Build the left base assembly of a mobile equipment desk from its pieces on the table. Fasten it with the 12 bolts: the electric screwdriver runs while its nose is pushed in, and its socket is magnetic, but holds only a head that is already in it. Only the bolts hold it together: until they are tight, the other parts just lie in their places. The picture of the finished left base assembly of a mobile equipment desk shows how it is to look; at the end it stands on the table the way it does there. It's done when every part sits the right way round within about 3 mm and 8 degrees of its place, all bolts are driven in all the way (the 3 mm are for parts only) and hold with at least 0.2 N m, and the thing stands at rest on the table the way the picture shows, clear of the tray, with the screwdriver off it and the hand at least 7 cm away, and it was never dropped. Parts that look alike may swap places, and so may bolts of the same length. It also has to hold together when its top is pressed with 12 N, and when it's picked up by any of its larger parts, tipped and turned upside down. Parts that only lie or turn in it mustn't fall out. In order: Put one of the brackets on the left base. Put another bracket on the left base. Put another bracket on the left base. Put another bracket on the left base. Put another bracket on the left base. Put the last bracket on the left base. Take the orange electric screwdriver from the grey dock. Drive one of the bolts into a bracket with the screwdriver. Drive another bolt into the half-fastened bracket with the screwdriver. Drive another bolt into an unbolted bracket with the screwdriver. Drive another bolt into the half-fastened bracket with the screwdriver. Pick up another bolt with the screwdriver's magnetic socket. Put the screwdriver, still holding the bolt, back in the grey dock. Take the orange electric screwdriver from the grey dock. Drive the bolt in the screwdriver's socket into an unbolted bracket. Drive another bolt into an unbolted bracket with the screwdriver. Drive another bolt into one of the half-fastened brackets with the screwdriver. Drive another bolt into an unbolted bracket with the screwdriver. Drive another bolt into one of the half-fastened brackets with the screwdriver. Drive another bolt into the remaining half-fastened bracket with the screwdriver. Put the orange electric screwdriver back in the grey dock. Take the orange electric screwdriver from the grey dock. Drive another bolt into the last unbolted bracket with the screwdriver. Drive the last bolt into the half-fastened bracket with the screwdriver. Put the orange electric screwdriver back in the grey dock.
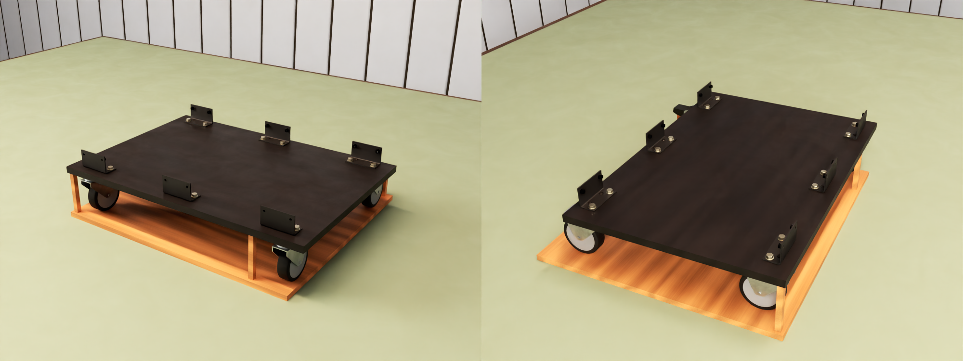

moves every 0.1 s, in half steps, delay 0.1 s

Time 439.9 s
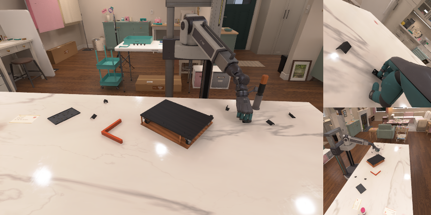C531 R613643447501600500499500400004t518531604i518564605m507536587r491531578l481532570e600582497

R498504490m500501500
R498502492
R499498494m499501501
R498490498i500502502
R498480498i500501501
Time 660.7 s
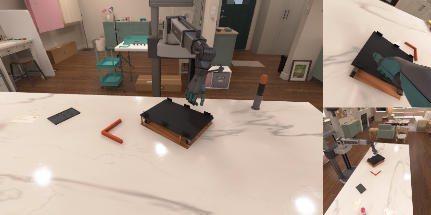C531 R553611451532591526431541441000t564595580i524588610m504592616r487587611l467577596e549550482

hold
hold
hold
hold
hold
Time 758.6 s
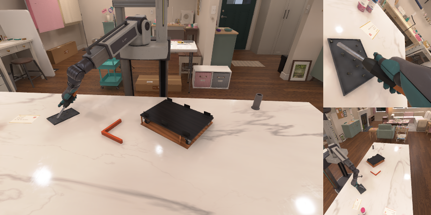C531 R365637484517598508403515518000t564596579i521541585m505533580r489532575l472538572e397574498

R521498493500516500500
R534496486500526500500
R543496480500534500500
R548498477500538500500
R546500475500536500500
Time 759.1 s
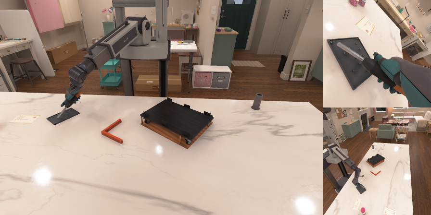C531 R372636481518598505408515536000t564596579i521541585m505533580r489532575l472538572e401574493

R542502476500532498500
R530502481500524498500
R516500490
R505500497
hold
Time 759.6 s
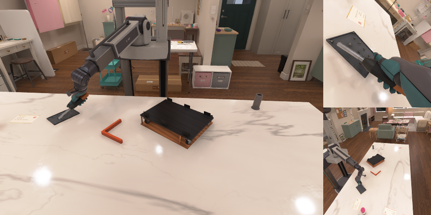C531 R382637476519598500419516557000t564596579i521541585m505533580r489532575l472538572e406575484

hold
R498498500500502500500
hold
R500498498500500500500
hold
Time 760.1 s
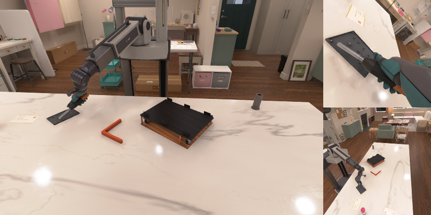C531 R382637476519598500420516558000t564596579i521541585m505533580r489532575l472538572e406575484

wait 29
R497502497
R494510491
R491514486
R489514486
R489510488
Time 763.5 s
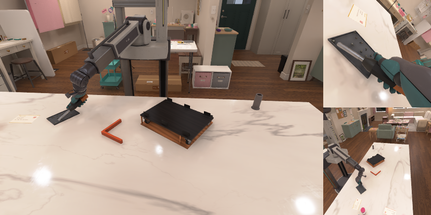C531 R380639474520598500420516557000t564596579i521541585m505533580r489532575l472538572e404578482

R491506490
R494502493
R497500497
R497500497
R493498497
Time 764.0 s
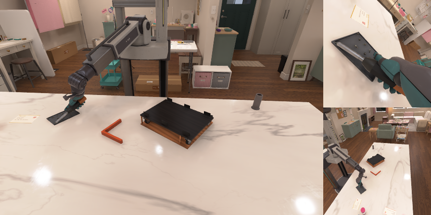C531 R379641472519598499420516558000t564597579i521541585m505533580r489532575l472538572e403579480

R491498498
R492500500
R494500499
hold
hold
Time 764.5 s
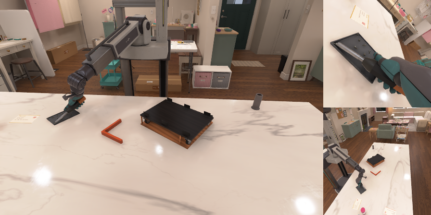C531 R378641473519598499420516557000t564596579i521540585m505533580r489532575l472538572e402579481

hold
R498498498
R502494498502502500500
R493492506502496500500
R477492517502480500500
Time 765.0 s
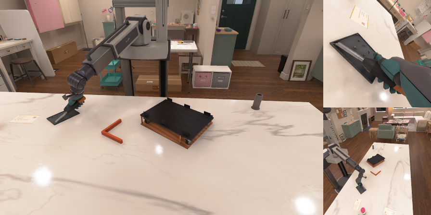C531 R378640473519598499420516558000t564596579i521541585m505533580r489532575l472538572e402578481

R463494527500468500500
R457494528500464500500
R455492527500462502500
R452492523498462502500
R451494519498462500500
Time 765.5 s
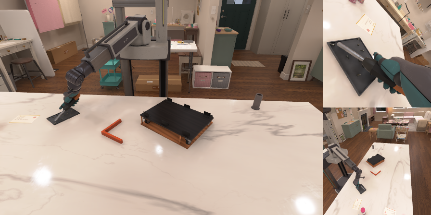C531 R368639479519598506407516534000t564596579i521540585m505533580r489532575l472538572e397577490

R453494517500462500500
R452494513500462502500
R453494511498462502500
R452494507498462502500
R453492502498462500500
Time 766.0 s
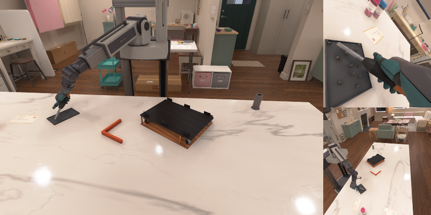C531 R355638484515598512401516499000t564596579i521540585m505533579r489532575l472538572e388576500

R461492501498468500500
R471494498498476502500
R483496498498486502500
hold
R500498498
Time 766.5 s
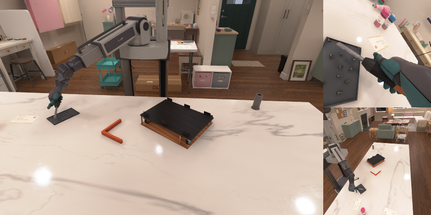C531 R345637484511598516405515473000t564596579i521540585m505533579r489532575l472538572e381575505

hold
hold
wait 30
R508500498500506500500
R520506498500514500500
R530510497500520500500
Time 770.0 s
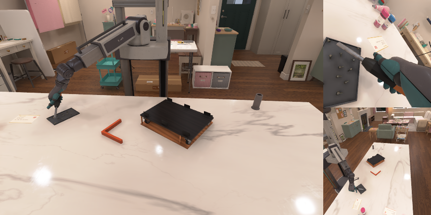C531 R346637484511598515404515475000t564596579i521540585m505533579r489532575l472538572e381575505

R532508495500522498500
R529506493500522498500
R529506493500520500500
R527508492500516500500
R518508488500510500500
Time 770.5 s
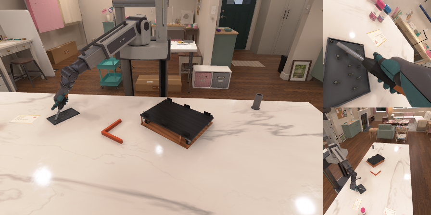C531 R354640483514598512401515494000t564596579i521540585m505533579r489532575l472538572e388577501

R509506484
R503502485500502498500
R504500491500504498500
R509500494500506500500
R519498496500514500500
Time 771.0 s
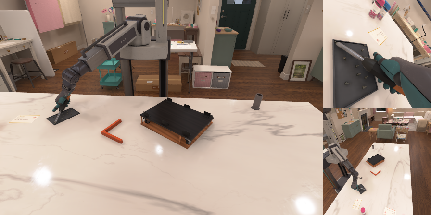C531 R357641480516598511401516500000t564596579i521540585m505533579r489532575l472538572e390578497

R536498494502526500500
R539498493502532500500
R531498493500526500500
R519500494500516500500
R507500496502508500500
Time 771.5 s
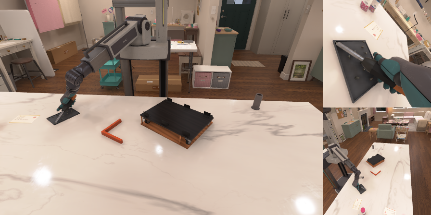C531 R365641479517598507403515520000t564596579i521540585m505533579r489532575l472538572e396578493

R501500496
R501502494
R503504493
R502504491
R502504491
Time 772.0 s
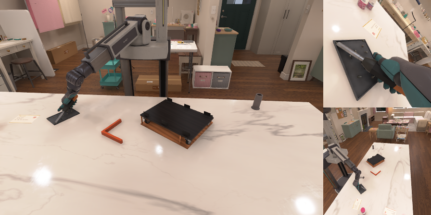C531 R366641478517598506404515524000t564596579i521540585m505533579r489532575l472538572e397579491

R502504491
R500504492m500499494
R498504490
hold
R500502492
